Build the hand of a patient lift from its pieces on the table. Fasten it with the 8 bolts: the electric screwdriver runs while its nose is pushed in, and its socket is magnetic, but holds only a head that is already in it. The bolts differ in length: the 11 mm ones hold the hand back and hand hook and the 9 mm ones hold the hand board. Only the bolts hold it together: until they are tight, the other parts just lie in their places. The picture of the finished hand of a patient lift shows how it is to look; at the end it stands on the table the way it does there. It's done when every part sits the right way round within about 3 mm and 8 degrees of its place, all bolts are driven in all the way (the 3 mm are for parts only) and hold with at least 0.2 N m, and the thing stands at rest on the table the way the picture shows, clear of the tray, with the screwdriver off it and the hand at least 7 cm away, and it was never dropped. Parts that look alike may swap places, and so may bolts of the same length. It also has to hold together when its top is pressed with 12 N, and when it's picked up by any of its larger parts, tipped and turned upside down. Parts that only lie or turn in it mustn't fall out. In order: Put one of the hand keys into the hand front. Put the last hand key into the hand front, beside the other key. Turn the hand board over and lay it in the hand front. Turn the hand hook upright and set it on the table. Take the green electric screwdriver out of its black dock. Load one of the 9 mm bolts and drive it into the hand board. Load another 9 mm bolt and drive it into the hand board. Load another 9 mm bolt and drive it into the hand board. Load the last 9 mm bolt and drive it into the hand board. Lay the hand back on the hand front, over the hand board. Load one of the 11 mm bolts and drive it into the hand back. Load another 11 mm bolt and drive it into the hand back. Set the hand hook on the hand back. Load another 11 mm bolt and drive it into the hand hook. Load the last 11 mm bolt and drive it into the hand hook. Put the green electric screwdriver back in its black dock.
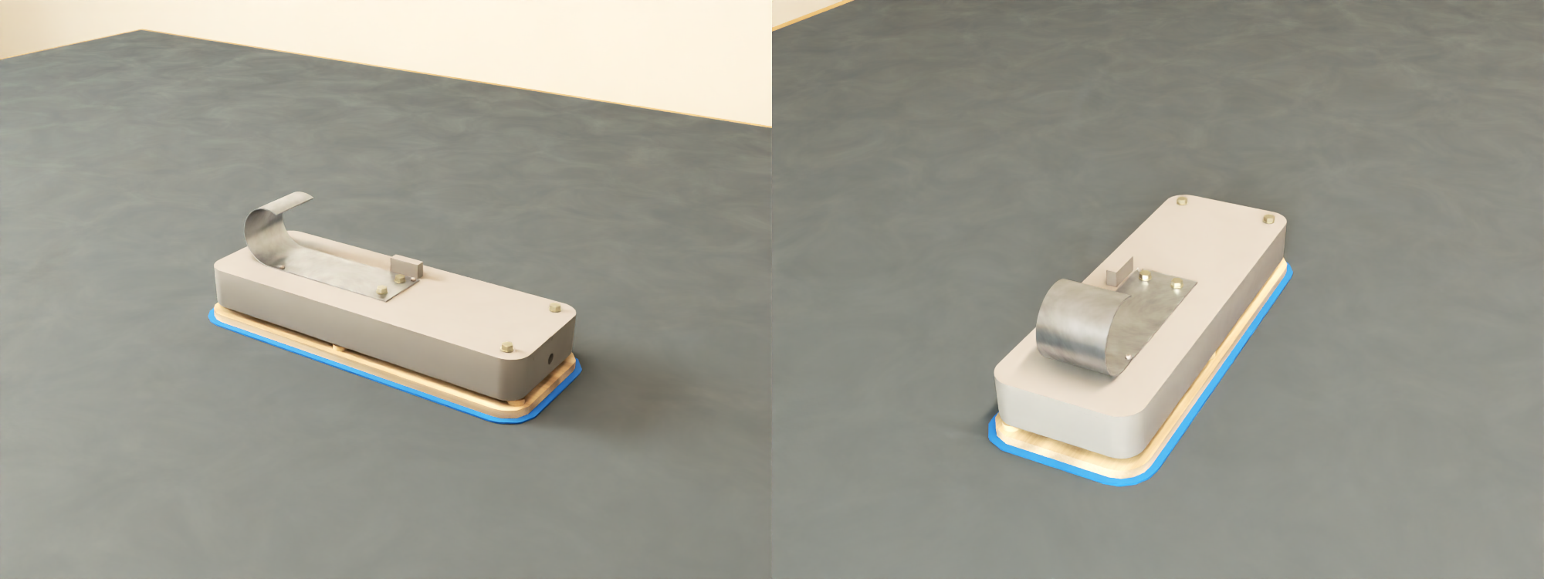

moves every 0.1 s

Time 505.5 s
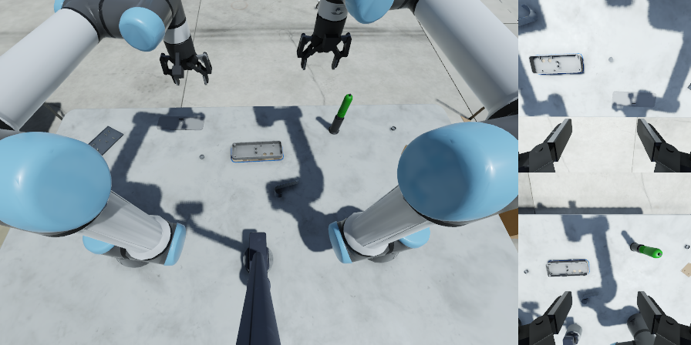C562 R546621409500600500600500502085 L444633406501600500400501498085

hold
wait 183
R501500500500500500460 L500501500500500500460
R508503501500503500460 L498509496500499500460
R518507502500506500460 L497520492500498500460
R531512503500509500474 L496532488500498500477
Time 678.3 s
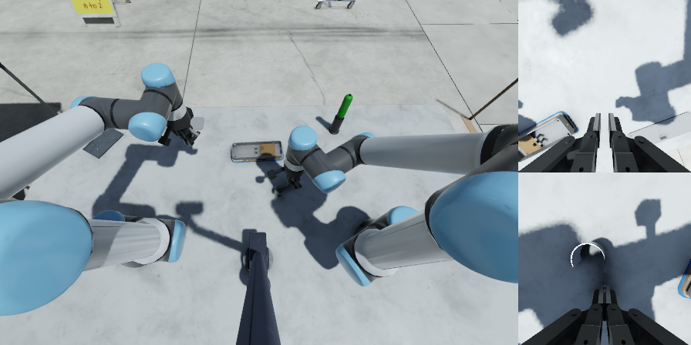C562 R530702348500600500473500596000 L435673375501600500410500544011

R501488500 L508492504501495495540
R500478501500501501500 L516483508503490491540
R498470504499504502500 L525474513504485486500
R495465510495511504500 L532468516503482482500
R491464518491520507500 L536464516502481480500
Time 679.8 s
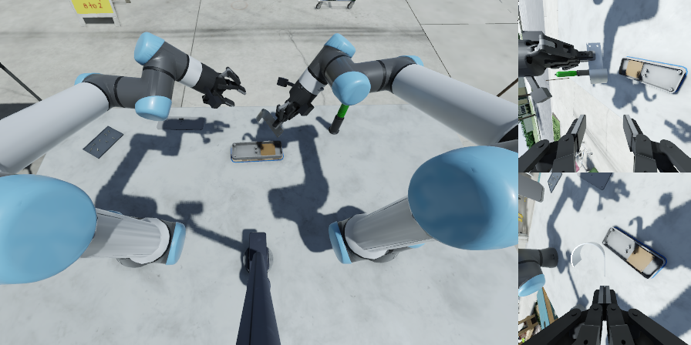C562 R514652381445580478567558546000 L482639396567571519431570481052

R482478524484524510500 L512511503
R478493516487518508500 L505506501
R477506508491511505500
R481511501497505503500 L500500500500500499500
R488510497
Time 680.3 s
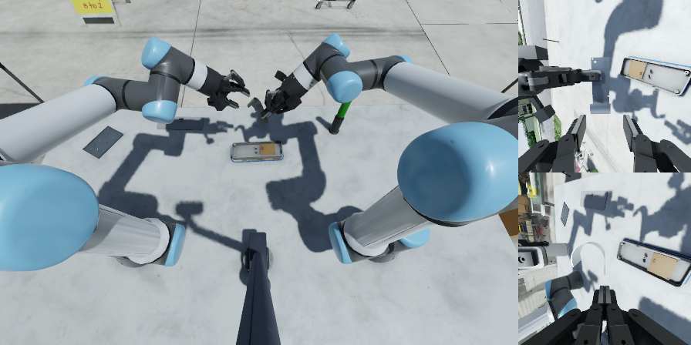C562 R503651387432571480568571519000 L484641396568571519432571481052

R494506497
hold
hold
hold
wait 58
L502502500
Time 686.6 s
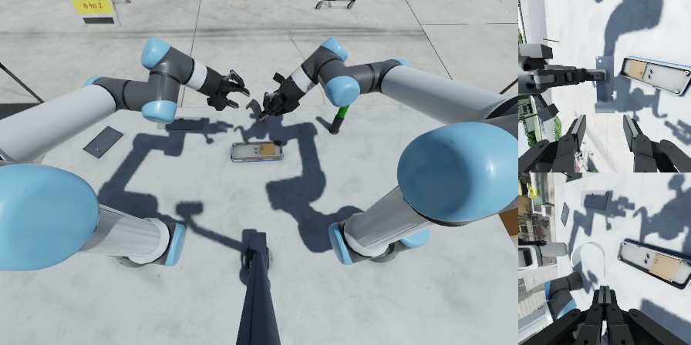C562 R502652386432571480568571520000 L484641396568571519432571481052

L506507501
L510511503501499500500
L512513503
L511513503
L509511503
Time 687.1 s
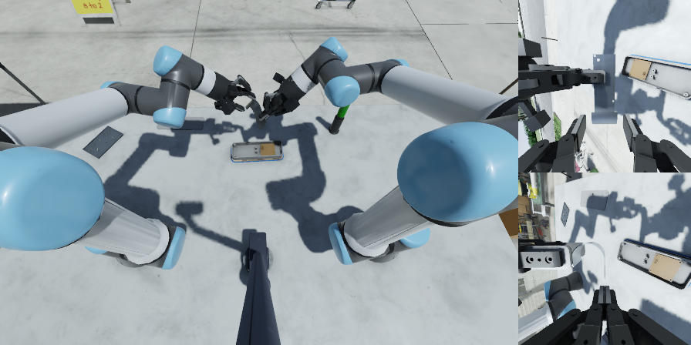C562 R502652386432571480568571520000 L489647397568571520432571481052

L507509502
L506507502
L505506501
hold
hold
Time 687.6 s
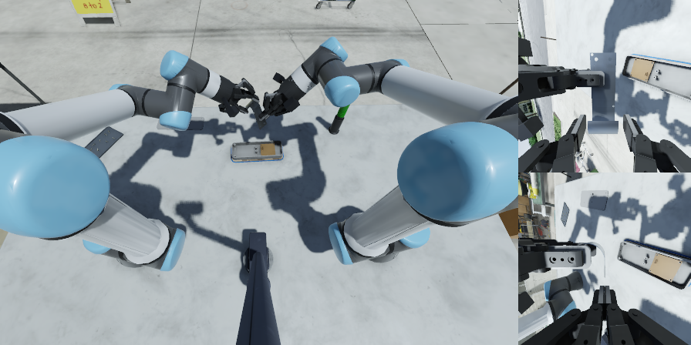C562 R503652386432571480568571520000 L492650398568570521432571481052

L500500500
L500500500500500500482
hold
hold
hold
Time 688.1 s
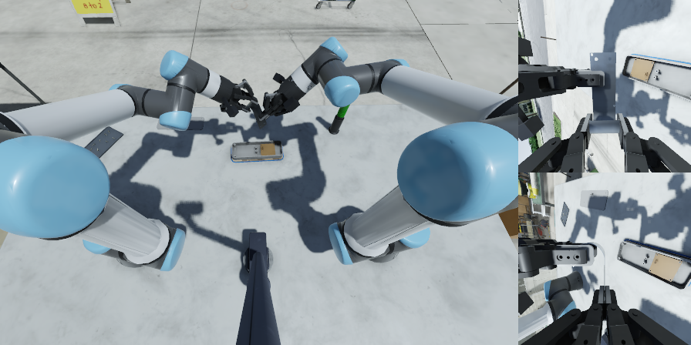C562 R503652386432571480568571520000 L492650398568571521432571481035

L500500500500500500494
hold
L500501500500500500490
hold
hold
L500500500
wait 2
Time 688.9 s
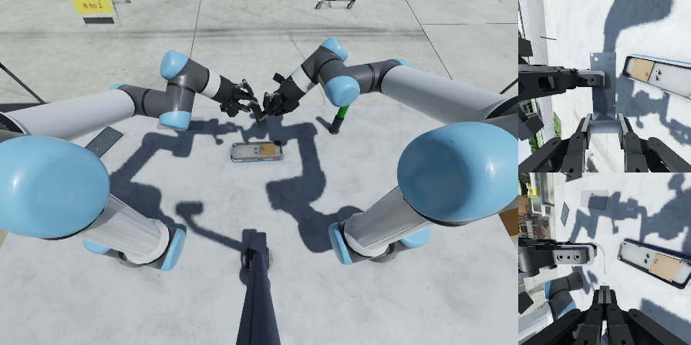C562 R502652386432571480568571520000 L492650398568570521432571481034

hold
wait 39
R500500500500500500514
R500500500500500500507
hold
hold
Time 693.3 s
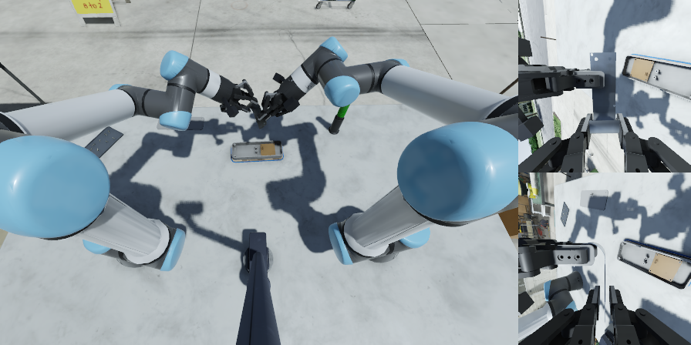C562 R502652386432571480568570520013 L492650398568571521432571481034

hold
hold
R503497501
R510491503
R517484505
R521479505
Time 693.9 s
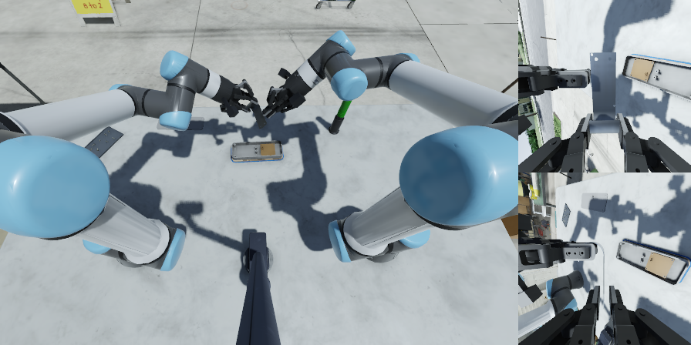C562 R508647388432571481568571520013 L492650398568570521432571481034

R524476505500500499500 L497497499
R527477506501500498500 L491491497
R532483509502500495500 L486492499502503503500
R540491515502501490500 L483504506505509510500
R546498520503501487540 L484519514508516517500
